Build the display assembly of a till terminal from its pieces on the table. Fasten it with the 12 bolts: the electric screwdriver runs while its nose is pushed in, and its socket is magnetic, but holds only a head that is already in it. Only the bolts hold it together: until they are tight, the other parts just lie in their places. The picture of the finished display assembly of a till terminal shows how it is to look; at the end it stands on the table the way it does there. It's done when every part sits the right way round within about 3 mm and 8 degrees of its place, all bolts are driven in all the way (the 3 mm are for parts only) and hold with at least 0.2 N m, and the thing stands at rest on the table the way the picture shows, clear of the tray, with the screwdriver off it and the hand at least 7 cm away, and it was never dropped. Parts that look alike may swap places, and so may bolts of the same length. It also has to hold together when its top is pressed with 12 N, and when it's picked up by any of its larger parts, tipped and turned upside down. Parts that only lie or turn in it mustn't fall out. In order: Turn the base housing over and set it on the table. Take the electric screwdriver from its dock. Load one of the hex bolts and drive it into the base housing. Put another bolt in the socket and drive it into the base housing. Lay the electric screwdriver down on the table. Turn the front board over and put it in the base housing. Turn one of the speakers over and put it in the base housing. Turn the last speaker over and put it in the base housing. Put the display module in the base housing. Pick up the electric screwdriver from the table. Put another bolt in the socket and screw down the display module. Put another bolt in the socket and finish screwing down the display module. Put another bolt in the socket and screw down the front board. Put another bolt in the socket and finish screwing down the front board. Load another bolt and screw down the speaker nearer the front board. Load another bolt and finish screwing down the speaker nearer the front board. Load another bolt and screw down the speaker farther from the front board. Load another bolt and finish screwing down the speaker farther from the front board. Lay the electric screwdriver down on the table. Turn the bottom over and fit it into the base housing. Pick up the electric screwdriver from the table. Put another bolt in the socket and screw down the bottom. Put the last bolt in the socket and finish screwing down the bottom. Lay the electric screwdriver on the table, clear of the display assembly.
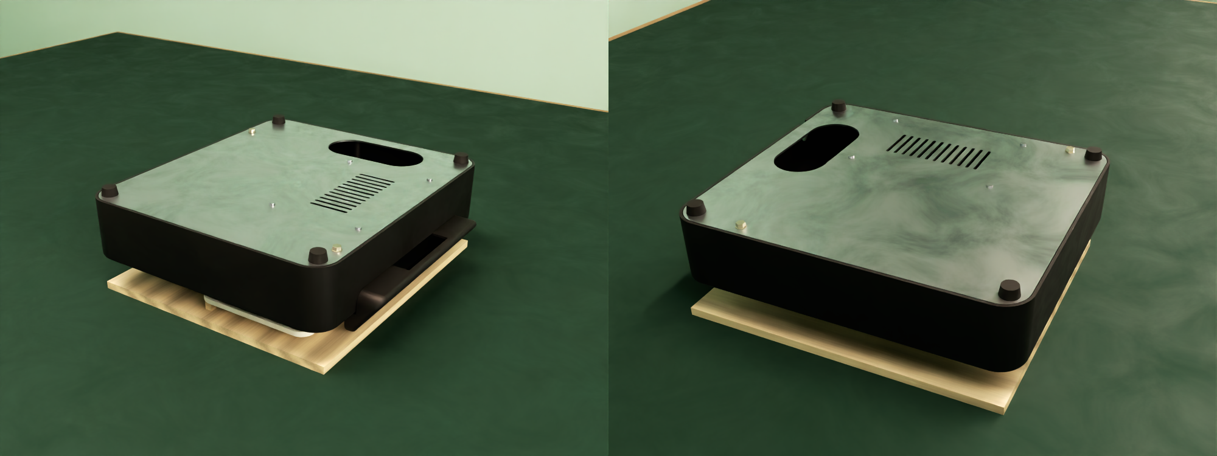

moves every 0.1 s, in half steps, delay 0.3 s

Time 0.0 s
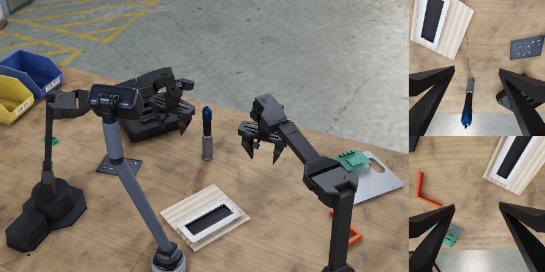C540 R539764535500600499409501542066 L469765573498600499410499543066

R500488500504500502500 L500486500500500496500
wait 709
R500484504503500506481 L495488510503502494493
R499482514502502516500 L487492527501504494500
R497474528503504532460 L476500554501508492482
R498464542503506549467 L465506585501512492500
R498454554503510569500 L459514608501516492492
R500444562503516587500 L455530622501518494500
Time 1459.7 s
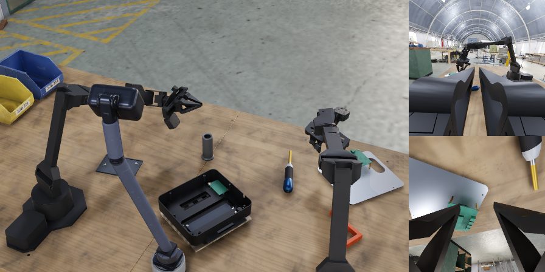C540 R604803584514597519429497570050 L492759605589485458456493410006

R563524516504524498500
R535520514
R517508512
hold
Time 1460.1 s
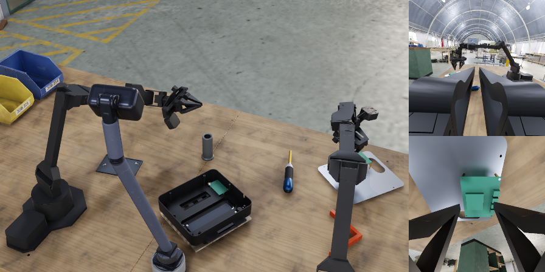C540 R623804587519597512455498589050 L492759605589485458456493410006

hold
hold
hold
hold
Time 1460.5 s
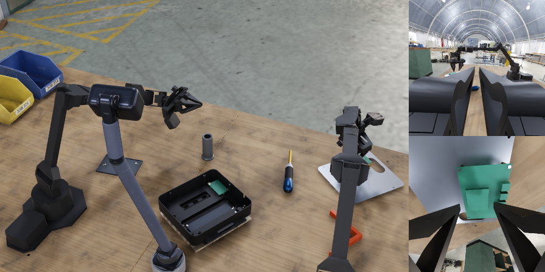C540 R627809588519598511459498591050 L492759605589485458456493410006

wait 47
R507496507
R509514507502500498500
R511526507
R512526503
R510516503
R508508503
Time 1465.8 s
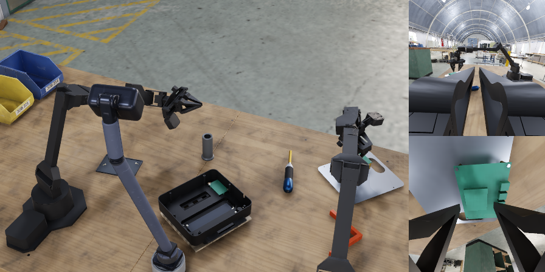C540 R627810589519597512459497591050 L492759605589485458456493410006

hold
R506496503
hold
hold
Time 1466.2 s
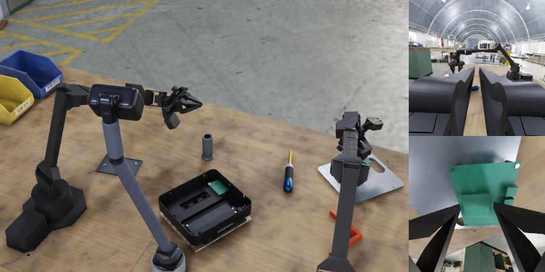C540 R628815589519598511459498591050 L492759605589485458456493410006

hold
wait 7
R506490503502502498460
R506490503502502498460
R506488503502502498460
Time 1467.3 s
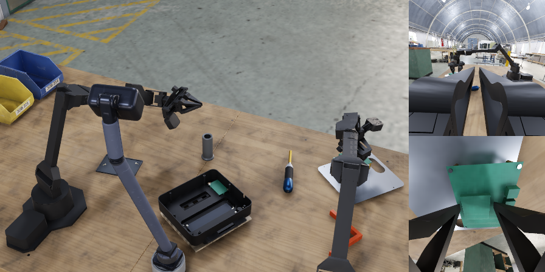C540 R628816589519598511458498591050 L492759605589485458456493410006

R504486504504500498461
hold
hold
hold
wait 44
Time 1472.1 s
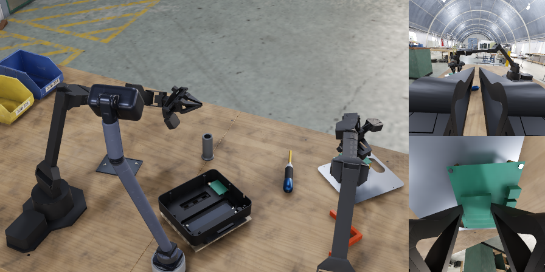C540 R628816589519598511459498591039 L492759605589485458456493410006

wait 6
R504484502
R504472502506502499500
R502460502
R500458500
R498458500
R498458498
R496458496
R497458494508500497500
R495458493
R495458493
R495458491506502499500
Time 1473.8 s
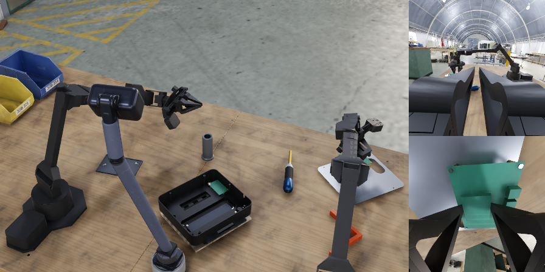C540 R628816588519598510459499591039 L492759605589485458456493410006

R495458491
R495460491
R493460489
R491460489
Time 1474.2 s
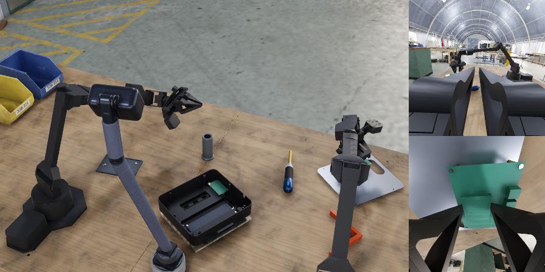C540 R627816586520597511458498591039 L492759605589485458456493410006

R491460487
R491462487
R491462487
R489462487
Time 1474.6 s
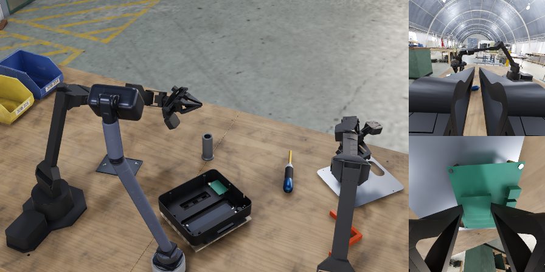C540 R627816584520597510459499591039 L492759605589485458456493410006

R489462485
R489462485
R491462487
R491462487506504499500
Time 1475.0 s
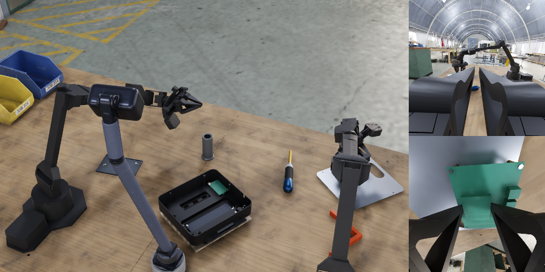C540 R626816582520597511458499591039 L492759605589485458456493410006

R491464487
R491464487
R491464489
R491460491 L500482500
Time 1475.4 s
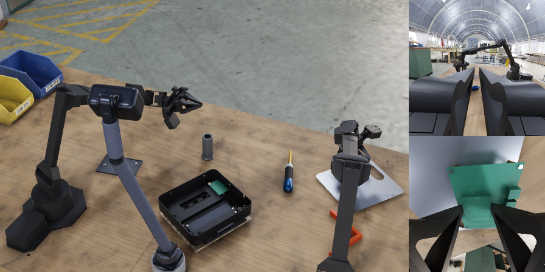C540 R625816579520597510459499591039 L492759605589485458456493410006

R494438501510500497500 L502480498
R497412510515498495500 L507480495502500496500
R497392514517498496500 L511478495
R498374516 L513478493
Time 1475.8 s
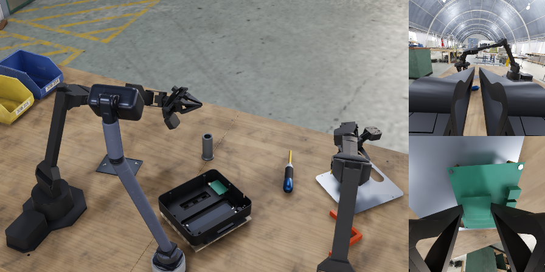C540 R624816577520597510460499591039 L492759605589485458456493410006

R496362516519496496500 L513476495
R493360513520494498500 L512476499
R479368508524492502500 L512478499
R467380505528490505500 L510478499
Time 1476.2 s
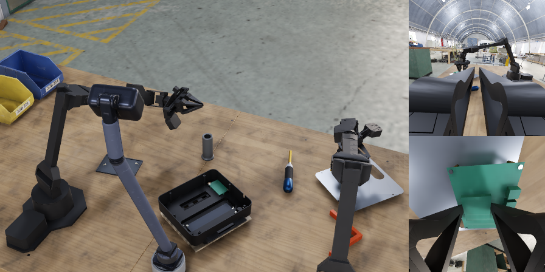C540 R623811576519598510460498592039 L493759604589485457456493410006

R457388504531488507500 L510480497
R449398503533486509500 L513480495
R443402504535486512500 L515480495
R439402504537486514500 L515478493
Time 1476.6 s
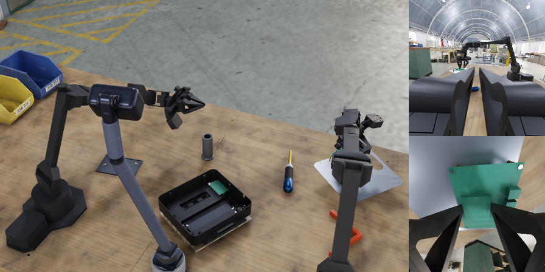C540 R620800576516597516457492590039 L495759603589485457456493410006

R433402503539484516500 L517478494
R430400501542484518500 L517476494
R422396500544484521500 L519476494501500494500
R416394499548484525500 L519476494
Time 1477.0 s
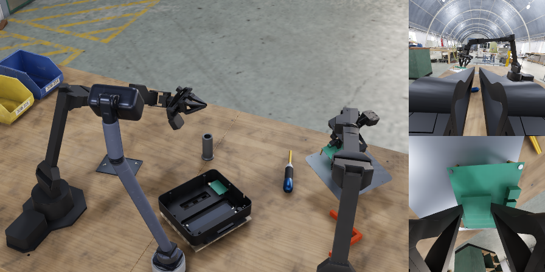C540 R611793576506596529452477585039 L496758602589485457456493410006

R405392500549482527500 L521476494
R398390500553480532500 L521476496
R390390499553482536500 L519476496
R386388496554482538500 L517476496
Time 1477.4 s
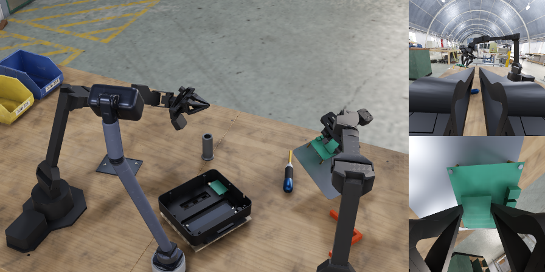C540 R599786576490589545449457574039 L499758601589484457456494411006

R386388494554484540500 L515478495
R386390492552484542500 L515478493
R390392491552486544500 L515478493
R393394489549488547500 L517476494
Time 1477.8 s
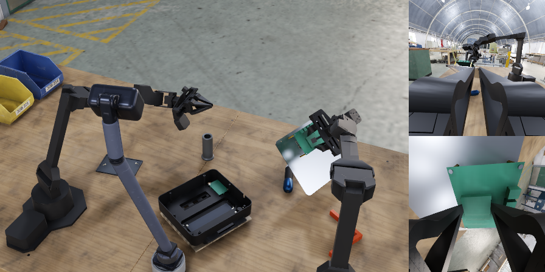C540 R583777575468573561452433556039 L501757601589484457456493411006

R393394487549488549500 L517476494
R395398487547490551500 L517476496
R392410491543490553500 L515476495
R392424495539490554500 L515478495
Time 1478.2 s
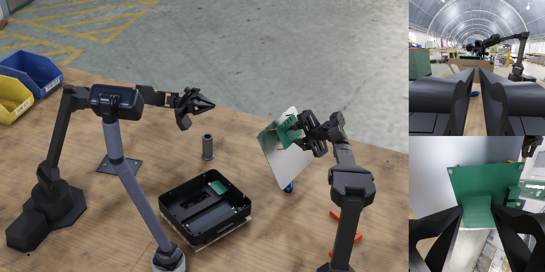C540 R565768574448549570464413533039 L504757599589484457456493411006

R392426493538490556500 L515478495
R394434493536490558500 L515478493
R398436492536490558500 L515476493
R403434490534492558500 L513476495
